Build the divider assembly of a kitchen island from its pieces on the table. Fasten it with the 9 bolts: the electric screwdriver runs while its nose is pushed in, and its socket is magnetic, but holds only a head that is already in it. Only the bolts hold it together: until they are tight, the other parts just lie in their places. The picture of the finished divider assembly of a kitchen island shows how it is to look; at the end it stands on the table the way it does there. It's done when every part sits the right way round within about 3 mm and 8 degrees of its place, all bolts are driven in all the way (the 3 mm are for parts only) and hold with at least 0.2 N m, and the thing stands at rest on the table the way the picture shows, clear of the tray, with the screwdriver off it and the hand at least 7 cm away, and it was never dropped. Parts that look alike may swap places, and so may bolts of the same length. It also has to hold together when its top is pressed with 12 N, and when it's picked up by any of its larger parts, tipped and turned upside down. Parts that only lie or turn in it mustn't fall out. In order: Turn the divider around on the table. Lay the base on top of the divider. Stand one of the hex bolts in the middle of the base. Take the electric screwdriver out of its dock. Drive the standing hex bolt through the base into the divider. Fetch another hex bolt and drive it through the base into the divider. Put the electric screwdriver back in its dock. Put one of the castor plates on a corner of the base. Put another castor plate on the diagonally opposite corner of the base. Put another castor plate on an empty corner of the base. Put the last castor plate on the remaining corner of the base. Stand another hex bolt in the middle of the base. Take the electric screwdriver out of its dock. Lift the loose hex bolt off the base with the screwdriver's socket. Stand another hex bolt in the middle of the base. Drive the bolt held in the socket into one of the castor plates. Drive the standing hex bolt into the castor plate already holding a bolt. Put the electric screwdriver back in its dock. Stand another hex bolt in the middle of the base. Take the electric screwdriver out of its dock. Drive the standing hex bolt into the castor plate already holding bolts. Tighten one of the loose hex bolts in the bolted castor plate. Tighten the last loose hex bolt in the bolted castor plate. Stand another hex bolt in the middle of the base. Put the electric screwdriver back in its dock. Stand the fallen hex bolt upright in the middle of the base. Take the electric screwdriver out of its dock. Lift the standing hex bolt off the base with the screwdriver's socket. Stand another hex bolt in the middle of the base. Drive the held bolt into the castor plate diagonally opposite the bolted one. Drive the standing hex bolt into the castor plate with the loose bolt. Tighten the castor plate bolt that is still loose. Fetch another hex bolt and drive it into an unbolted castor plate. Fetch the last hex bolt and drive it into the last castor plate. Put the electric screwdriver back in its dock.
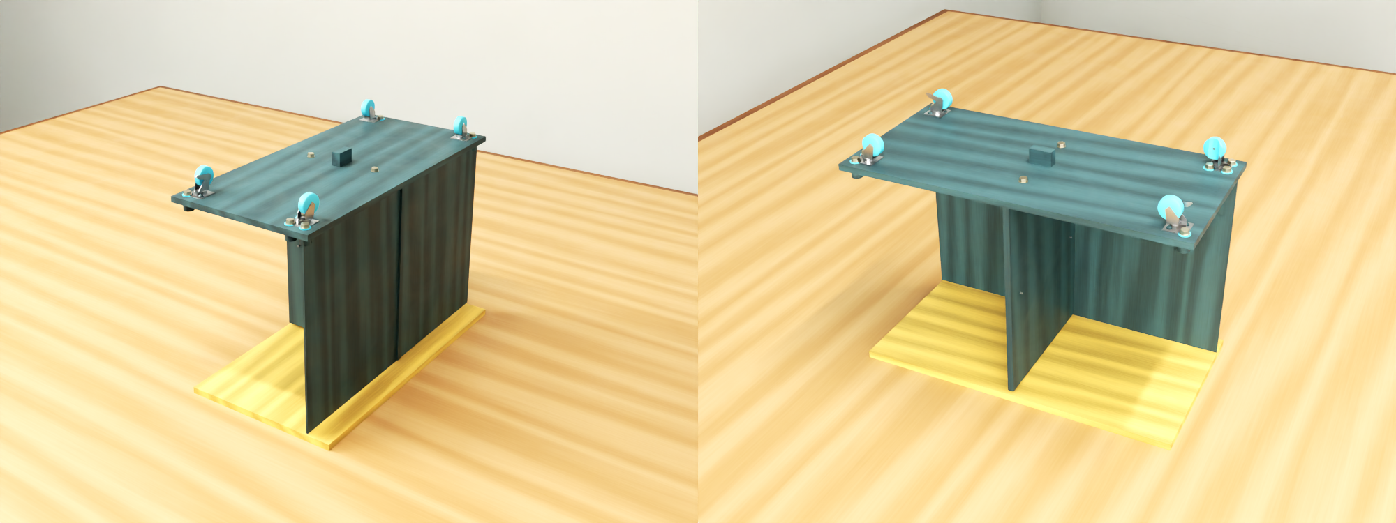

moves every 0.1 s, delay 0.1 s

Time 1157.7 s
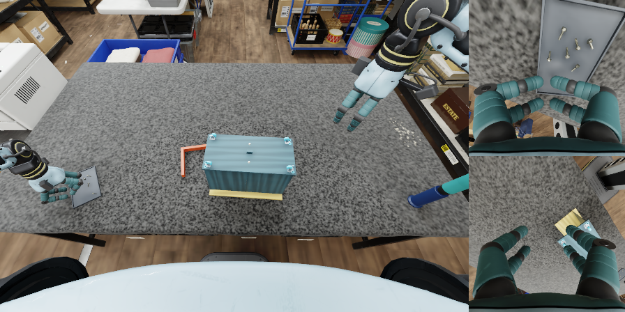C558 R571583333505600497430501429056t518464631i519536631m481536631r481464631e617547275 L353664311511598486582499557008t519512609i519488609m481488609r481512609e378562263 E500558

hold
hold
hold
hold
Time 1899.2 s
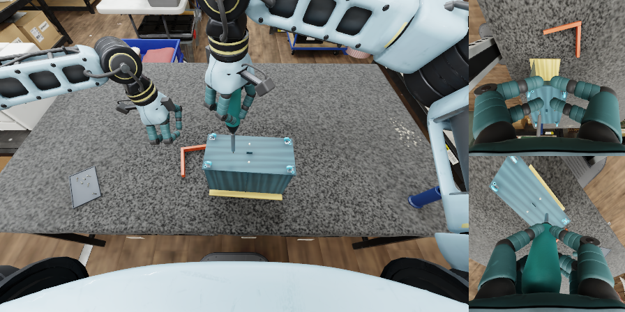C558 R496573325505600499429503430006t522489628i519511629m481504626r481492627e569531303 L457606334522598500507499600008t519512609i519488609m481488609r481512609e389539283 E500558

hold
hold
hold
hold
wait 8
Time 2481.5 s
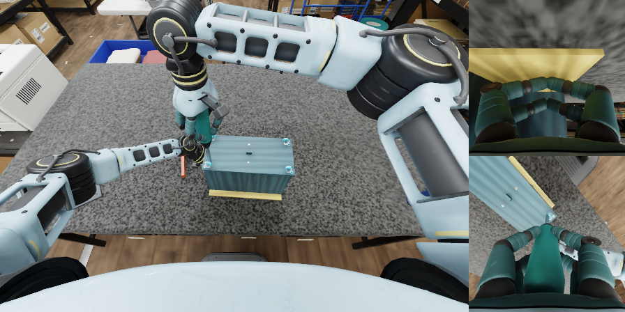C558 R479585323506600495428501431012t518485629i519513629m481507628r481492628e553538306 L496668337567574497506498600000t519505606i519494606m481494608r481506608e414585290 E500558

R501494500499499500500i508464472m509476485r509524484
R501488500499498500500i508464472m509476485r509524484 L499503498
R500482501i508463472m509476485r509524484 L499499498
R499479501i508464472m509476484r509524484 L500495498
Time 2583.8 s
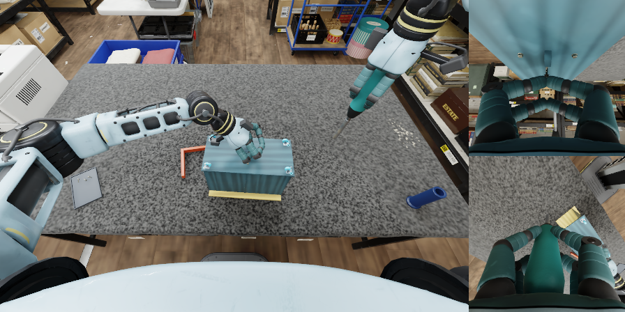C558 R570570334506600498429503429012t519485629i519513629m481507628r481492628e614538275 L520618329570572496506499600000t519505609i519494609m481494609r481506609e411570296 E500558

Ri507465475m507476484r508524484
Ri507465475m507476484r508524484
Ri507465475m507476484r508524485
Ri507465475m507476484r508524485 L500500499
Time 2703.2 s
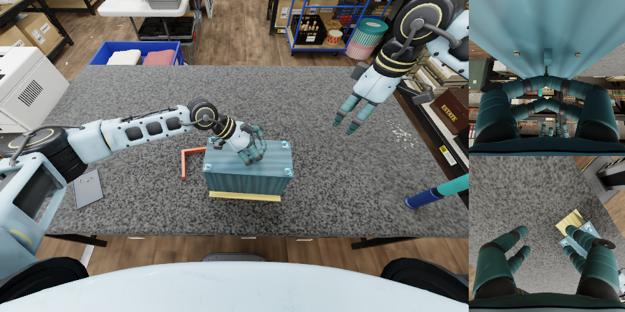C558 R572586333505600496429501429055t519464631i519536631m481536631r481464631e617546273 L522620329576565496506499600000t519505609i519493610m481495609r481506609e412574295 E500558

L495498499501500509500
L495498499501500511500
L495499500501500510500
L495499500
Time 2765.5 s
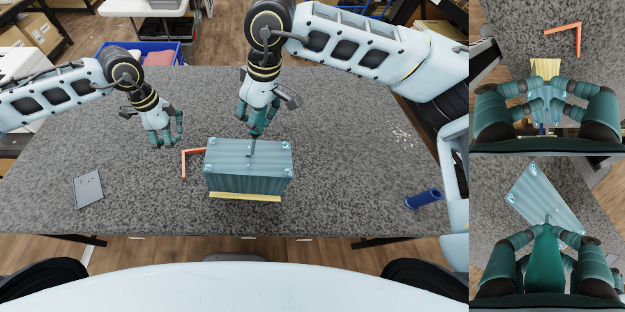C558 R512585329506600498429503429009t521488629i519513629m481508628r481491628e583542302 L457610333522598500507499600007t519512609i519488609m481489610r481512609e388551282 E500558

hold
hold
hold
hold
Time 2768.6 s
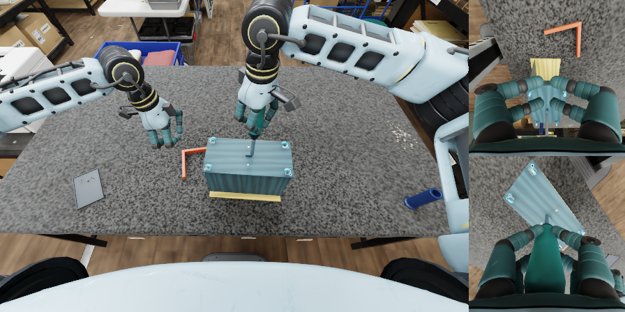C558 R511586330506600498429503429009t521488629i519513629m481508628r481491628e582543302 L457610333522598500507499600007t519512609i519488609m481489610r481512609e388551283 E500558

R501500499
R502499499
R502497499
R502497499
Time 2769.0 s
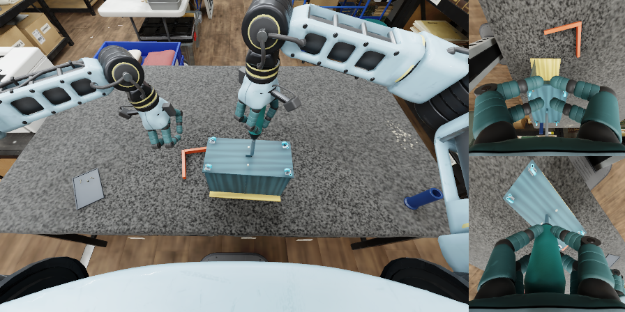C558 R511586330506600498429503429009t521488629i519513629m481507628r481491628e582543302 L457610333522598500507499600007t519512609i519488609m481489610r481512609e388551282 E500558

hold
hold
hold
hold
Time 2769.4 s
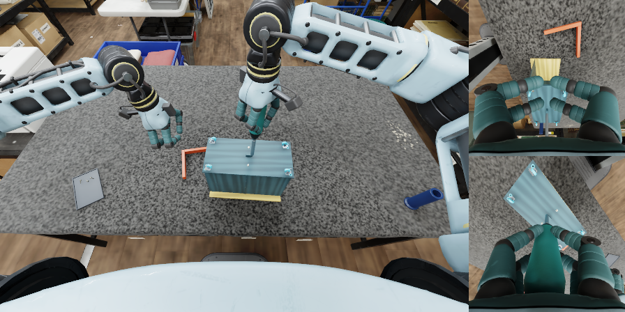C558 R511586329506600498429503429009t521488629i519513629m481507628r481491628e582543302 L457610333522598500507499600007t519512609i519488609m481489610r481512609e388551282 E500558

hold
hold
hold
hold
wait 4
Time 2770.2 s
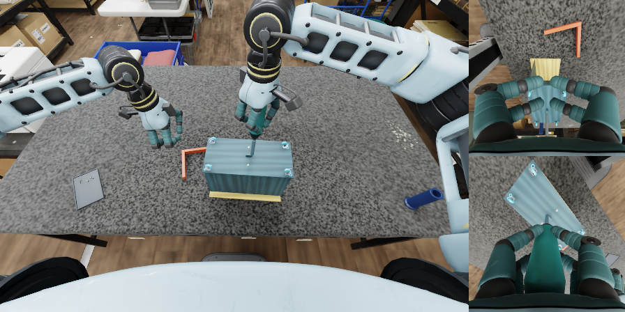C558 R511586329506600498429503429009t521488629i519513629m481507628r481491628e582543302 L457610333522598500507499600007t519512609i519488609m481489610r481512609e388551282 E500558

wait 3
R501493498
R501486498
R509481502
R519481507
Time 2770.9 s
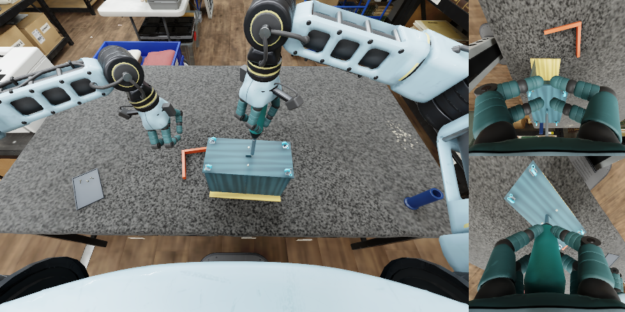C558 R512584329506600498429503429009t521488629i519513629m481507628r481491628e582542302 L457610333522598500507499600007t519512609i519488609m481489610r481512609e388551282 E500558

R527484511
R528488511
R522491508
hold
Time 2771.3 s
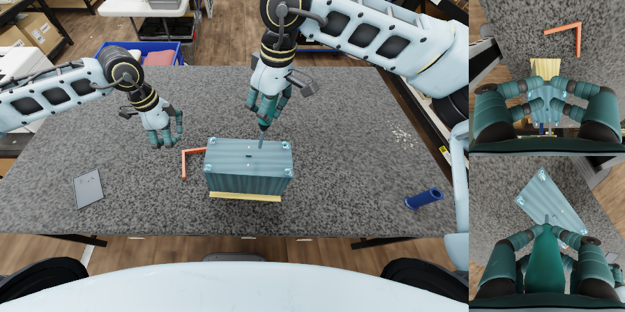C558 R518579332506600498429503429009t521488629i519513629m481507628r481491628e586540300 L457610333522598500507499600007t519512609i519488609m481489610r481512609e388551282 E500558

hold
hold
hold
hold
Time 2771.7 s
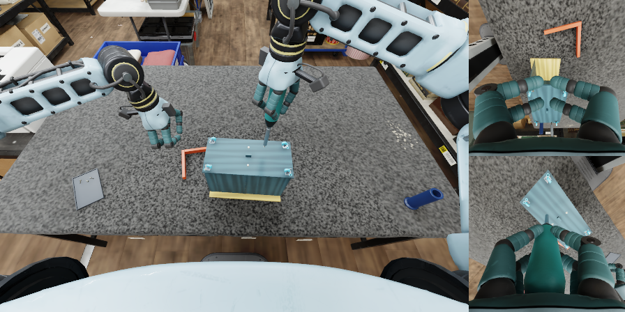C558 R521578334506600498429503429009t521488629i519513629m481507628r481491628e588540299 L457610333522598500507499600007t519512609i519488609m481489610r481512609e388551282 E500558

hold
hold
hold
hold
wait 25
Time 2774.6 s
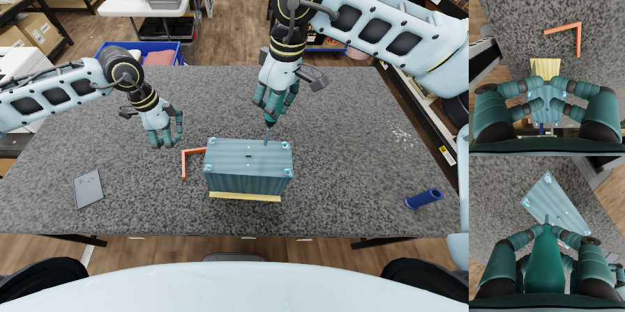C558 R521578334506600498429503429009t521488629i519513629m481507628r481491628e588540299 L457610333522598500507499600007t519512609i519488609m481489610r481512609e388551282 E500558

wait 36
R502498499
R510493499
R520488499
R534485498
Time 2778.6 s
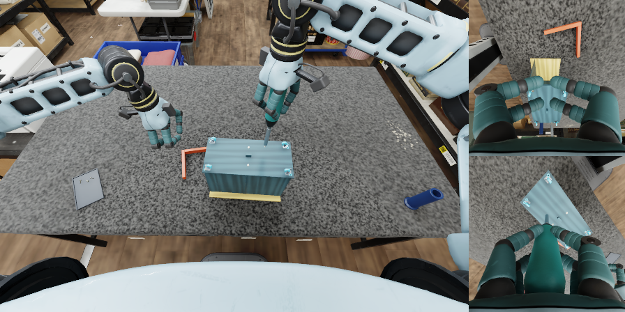C558 R522578334506600498429503429009t521488629i519513629m481507628r481491628e589540299 L457610333522598500507499600007t519512609i519488609m481489610r481512609e388551282 E500558

R547485498
R557489497
R563493497
R566496498500499500500
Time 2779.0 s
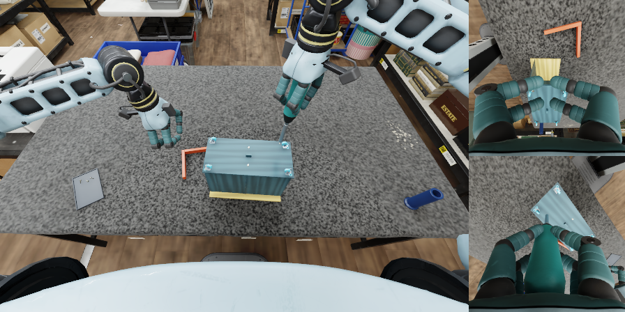C558 R534574334505600498429503429009t521488629i519513629m481507628r481491628e597540294 L457610333522598500507499600007t519512609i519488609m481489610r481512609e388551282 E500558

R567497499e536503466
R565497499
R562497499
R552497498
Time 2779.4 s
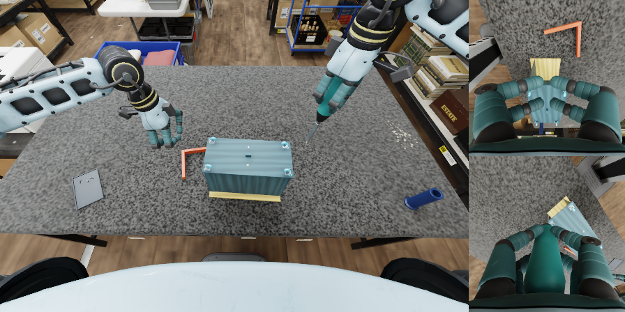C558 R555573334505600499430502429009t521488629i519513629m481507628r481491628e609541283 L457610333522598500507499600007t519512609i519488609m481489610r481512609e387551282 E500558

R540498498500500500500
R524498498
hold
hold
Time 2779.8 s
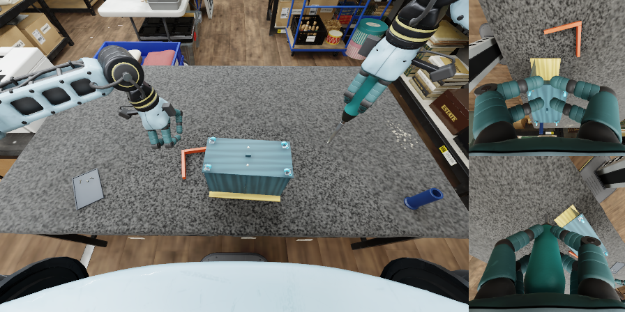C558 R569573334504600498430502429009t521488629i519513629m481507628r481491628e615542276 L457610333522598500507499600007t519512609i519488609m481489610r481512609e387551282 E500558

hold
hold
hold
hold
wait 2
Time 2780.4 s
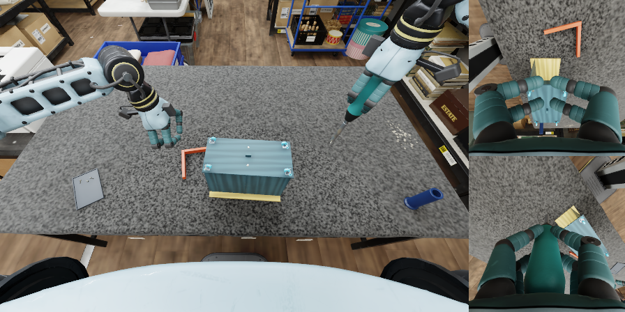C558 R570573334505600498430502429009t521488629i519513629m481507628r481491628e615542275 L457610333522598500507499600007t519512609i519488609m481489610r481512609e387551282 E500558

hold
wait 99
B500508500
B500522500
B499536499
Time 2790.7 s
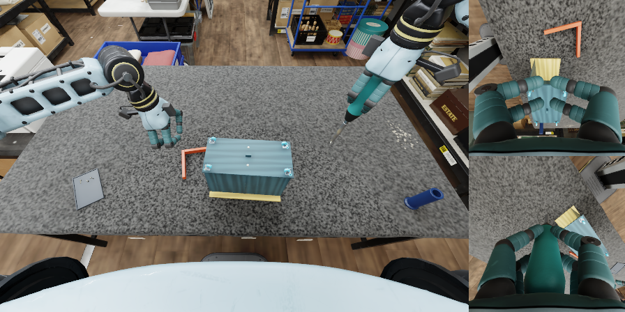C558 R570573334504600498430502429009t521488629i519513629m481507628r481491628e614542275 L456610333521598500507499600007t519512609i519488609m481489610r481512609e386551282 E500558

B499543499
B499540500
B500528500
B500512500
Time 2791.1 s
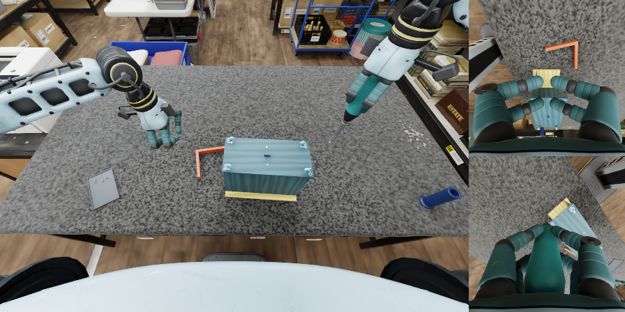C558 R570572333505600498430503429009t521488629i519513629m481507628r481491628e617542276 L457610333522598500507499600007t519512609i519488609m481489610r481512609e389551282 E500558

hold
hold
hold
hold
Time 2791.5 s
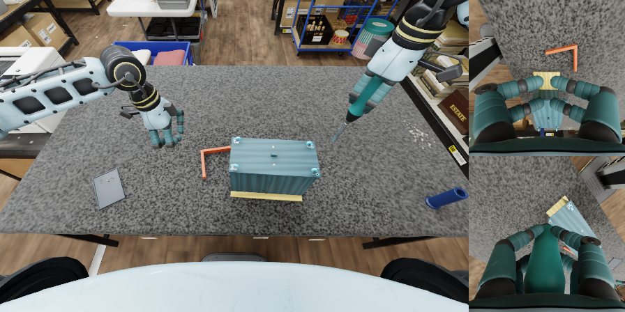C558 R571573333504600498430502429009t521488629i519513629m481507628r481491628e615542274 L457610333521598499507499600007t519512609i519488609m481489610r481512609e387551282 E500558

hold
hold
hold
hold
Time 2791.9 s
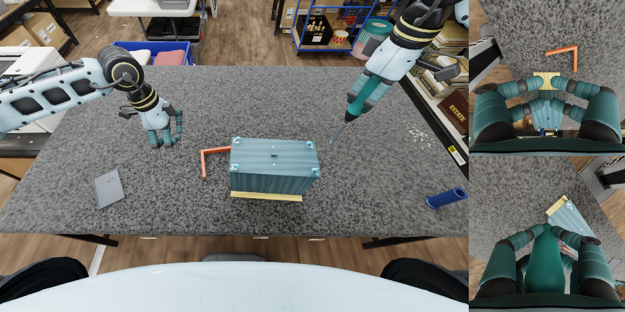C558 R570573334505600498430502429009t521488629i519513629m481507628r481491628e616542275 L457610333522598500507499600007t519512609i519488609m481489610r481512609e388551282 E500558

hold
hold
hold
hold
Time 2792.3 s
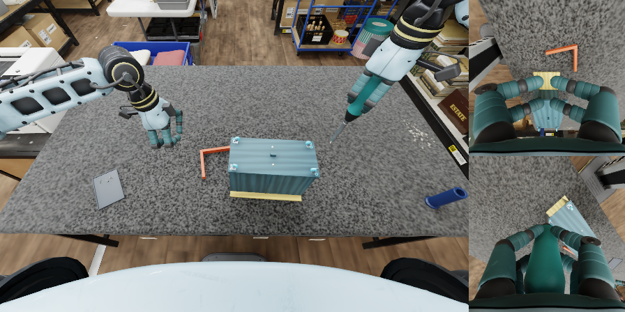C558 R570573334505600498430502429009t521488629i519513629m481507628r481491628e615542275 L456610333521598500507499600007t519512609i519488609m481489610r481512609e387551282 E500558

hold
hold
hold
hold
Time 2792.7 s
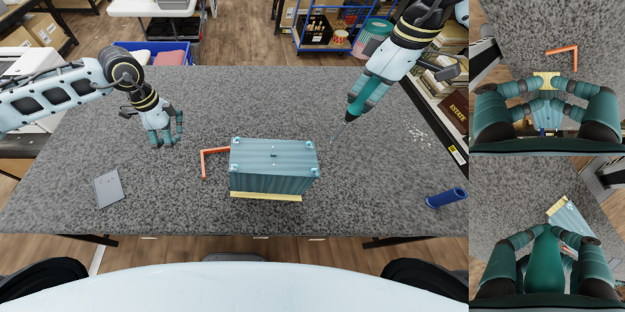C558 R570573334505600498430502429009t521488629i519513629m481507628r481491628e615542275 L457610333522598500507499600007t519512609i519488609m481489610r481512609e387551282 E500558

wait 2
L495500498500496500500
L486501497500488501500
L474502496500477503500
L462504495500466504500
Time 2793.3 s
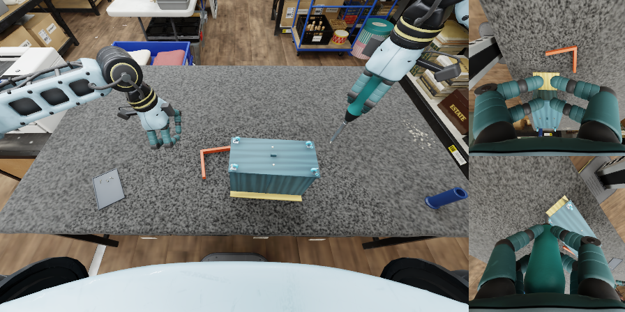C558 R570573333505600498430502429009t521488629i519513629m481507628r481491628e615542275 L455610333521598500503499600007t519512609i519488609m481489610r481512609e386551281 E500558

L454505494499459504500
L449505494498455505500
L447505494497453505500
L447506494497452505500
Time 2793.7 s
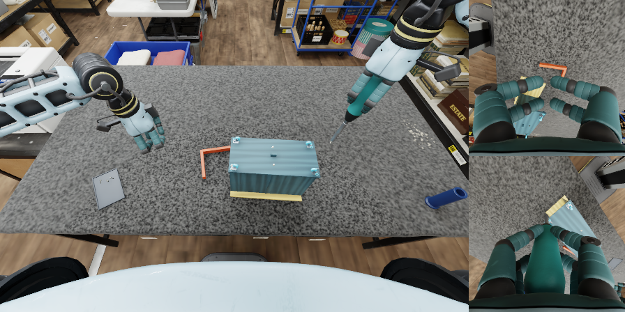C558 R570573334505600498430502429009t521488629i519513629m481507628r481491628e615542275 L442611332516599507463499593007t519512609i519488609m481489610r481512609e381551273 E500558

L447507494497452504500
L446507494496452504500
L446507494496452503500
L445507494495452503500
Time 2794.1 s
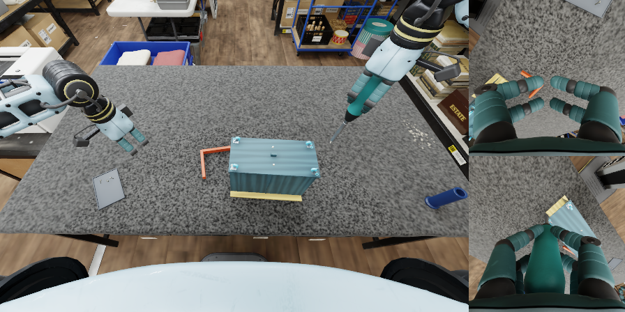C558 R570573334505600498430502429008t521488629i519513629m481507628r481491628e615542275 L425614331507599509421499561007t519512609i519488609m481489610r481512609e376551263 E500558

L445509494495452502500
L446511495495452502500
L449515495495454501500
L452521496495458501500
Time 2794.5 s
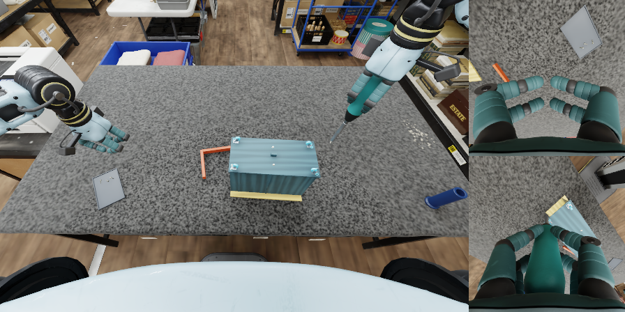C558 R570573334505600498430502429008t521488629i519513629m481507628r481491628e615542275 L407617329500600506401500513007t519512609i519488609m481489610r481512609e374551257 E500558

L454528496496467500500
L456535495498480500500
L458542495
L461548494
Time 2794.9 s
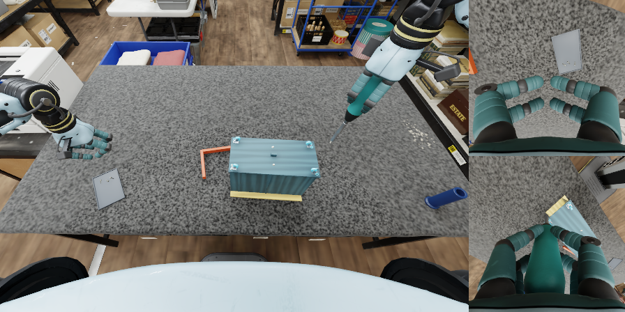C558 R570573334505600498430502429008t521488629i519513629m481507628r481491628e615542275 L392625328499600500404500473007t519512609i519488609m481489610r481512609e373552255 E500558

L463552495e502507507
L465555496
L469550497
L475541497
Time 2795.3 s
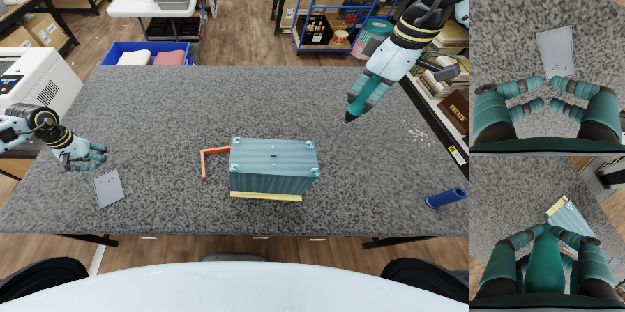C558 R570573334505600498430502429008t521488629i519513629m481507628r481491628e616542275 L380641327500600500404500470007t519512609i519488609m481489610r481512609e374554256 E500558

L483528497
L491515498
hold
hold
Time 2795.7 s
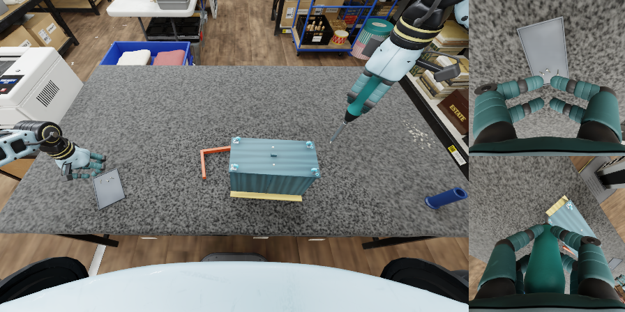C558 R570573334505600498430502429008t521488629i519513629m481507628r481491628e616542275 L373652326500600500404500471007t519512609i519488609m481489610r481512609e375557259 E500558

L500500499
hold
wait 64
L498502501501500501500
L493508505503500501500
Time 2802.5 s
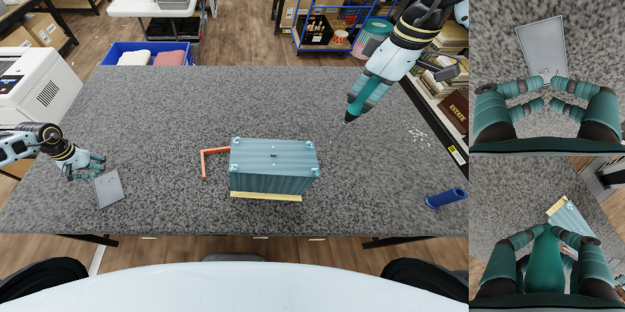C558 R570573334505600498430502429008t521488629i519513629m481507628r481491628e616542275 L373653326499600501404499471007t519512609i519488609m481489610r481512609e375557259 E500558

L487518511506501502500
L481528517509502503500
L478535520510503503500
L478537520510503503500
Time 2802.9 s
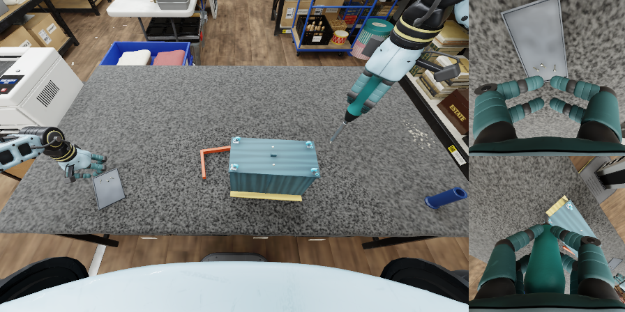C558 R570573334505600498430502429008t521488629i519513629m481507628r481491628e615542275 L368659330497600507404499472007t519512609i519488609m481489610r481512609e376559262 E500558

L482535516509502503500
L488530510
L494522504
L498513500
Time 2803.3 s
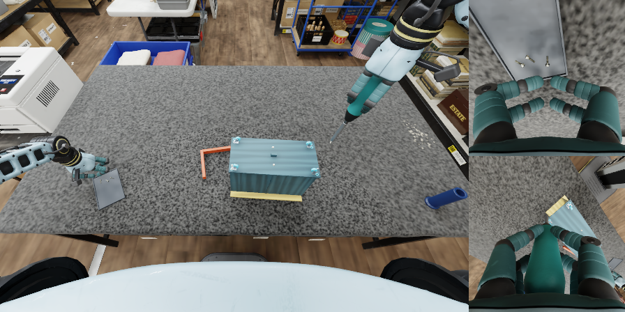C558 R570573334505600498430502429008t521488629i519513629m481507628r481491628e616542275 L363670336496599515403500474007t519512609i519488609m481489610r481512609e381566267 E500558

hold
hold
hold
hold
hold
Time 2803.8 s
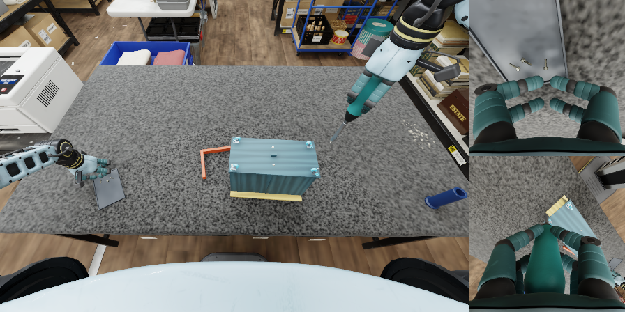C558 R570573334505600498430502429008t521488629i519513629m481507628r481491628e616542275 L362672336495599516403499474007t519512609i519488609m481489610r481512609e382568268 E500558

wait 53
L501499497
L502497494499499499500
L503496492498498499500
L502496493
hold
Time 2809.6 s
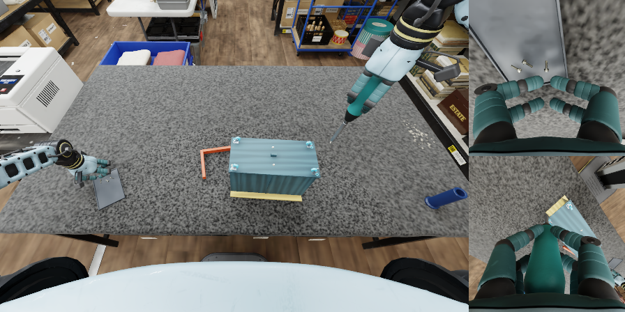C558 R570573334505600498430502429008t521488629i519513629m481507628r481491628e616542275 L363672335495599515404499473007t519512609i519488609m481489610r481512609e381568268 E500558

hold
hold
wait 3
L500501499
L500503499
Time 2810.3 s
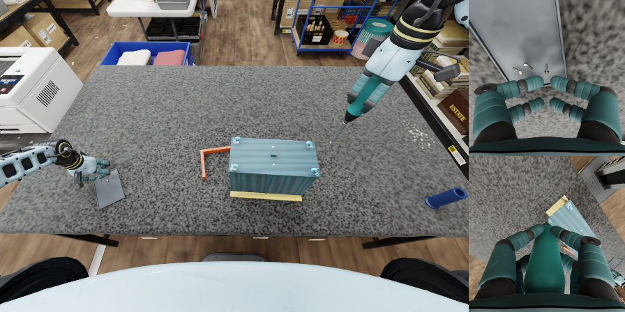C558 R570573334505600498430502429008t521488629i519513629m481507628r481491628e616542275 L363672334495599514404499473007t519512609i519488609m481489610r481512609e381567267 E500558

L501504499
L501505499
L501505499
L500505499
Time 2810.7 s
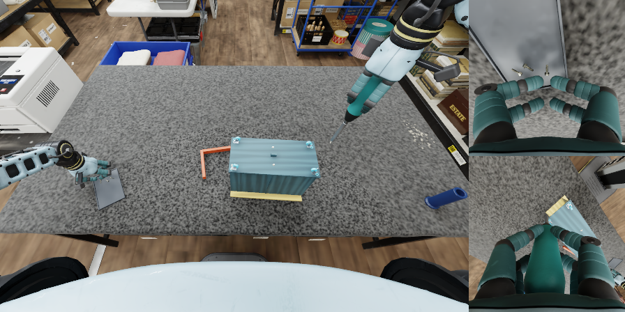C558 R570573334505600498430502429008t521488629i519513629m481507628r481491628e616542275 L363673334496599514404499473007t519512609i519488609m481489610r481512609e382568268 E500558

L500505498
L500505498
L501504499
hold
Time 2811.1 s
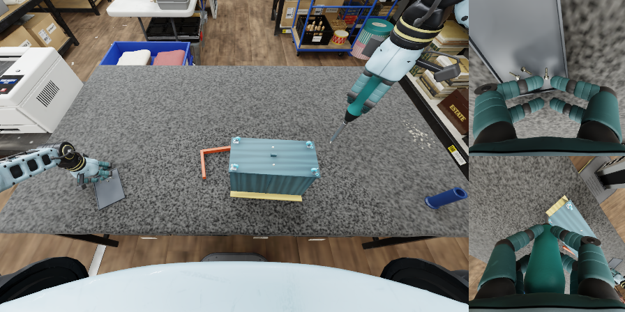C558 R570573334505600498430502429008t521488629i519513629m481507628r481491628e616542275 L363675334496599514404499473007t519512609i519488609m481489610r481512609e382570269 E500558

hold
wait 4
Lt500495500i500505500m500506500r500495500
hold
Lt500495500i500505500r500495500
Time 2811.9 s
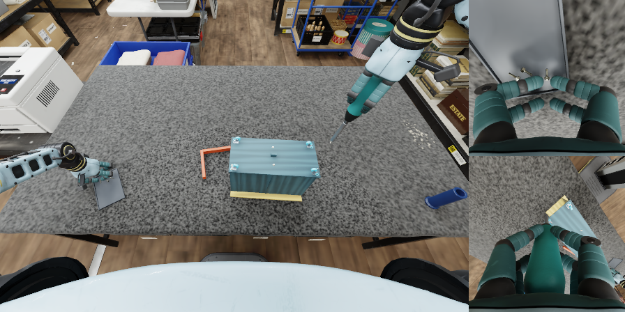C558 R570573334505600498430502429008t521488629i519513629m481507628r481491628e616542275 L363676334495599514404499473006t519511610i519489609m481489610r481511609e383570269 E500558

Lt500496500i500505500m500504500r500495500
Lt500498498i500503498m500503497r500497498
Li500503497m500503496r500497497
Lt500496497i500505496m500506496r500495496
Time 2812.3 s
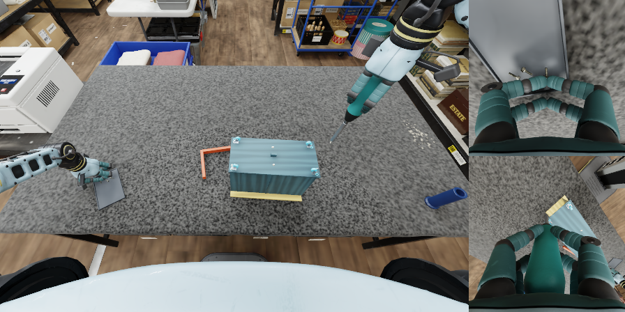C558 R570573334505600498430502429008t521488629i519513629m481507628r481491628e615542275 L363675334495599514404499473000t519506610i519493610m481494610r481507610e383570269 E500558

hold
Li500505497m500506496r500494496
Li500504497m500506495
Lt500497498i500505497m500507495r500493496
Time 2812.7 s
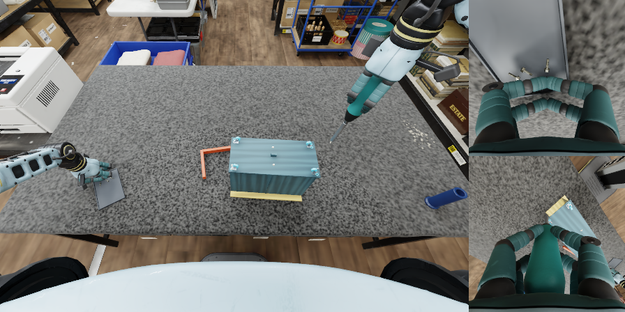C558 R570573334505600498430502429008t521488629i519513629m481507628r481491628e616542275 L363676334495599514404499473000t519504608i519495608m481495609r481506609e383570269 E500558

Lr500493495
Li500506496m500508494r500492494
Lt500496497m500509494
Li500507495m500509493r500491494
Lt500495497m500509493r500491493
L500499500
L499499501
L499498503m500510493
L499498504
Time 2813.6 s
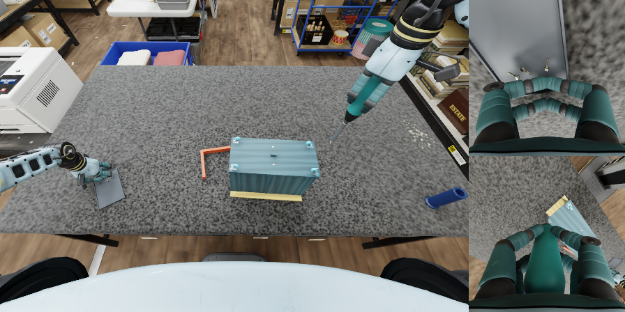C558 R570573334505600498430502429008t521488629i519513629m481507628r481491628e616542275 L363676334495599514404499472000t519504608i519496608m481495609r481506609e383570269 E500558

L499498505r500490493
L499499505
hold
L499499501i500507494
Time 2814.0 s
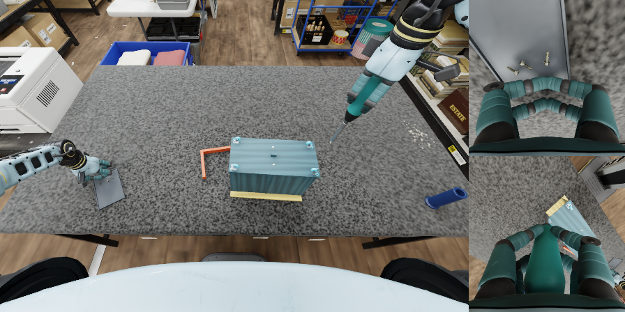C558 R570573334505600498430502429008t521488629i519513629m481507628r481491628e616542275 L363675336496599514404499473000t519504608i519496608m481495609r481506609e384571271 E500558

L500499500
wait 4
Li500507495
Lt500498498i500504497m500506495r500493495
Lt500503500i500498500m500499498r500500498
Lt500508501i500493501m500494500r500505500
Li500492501m500493500r500506500
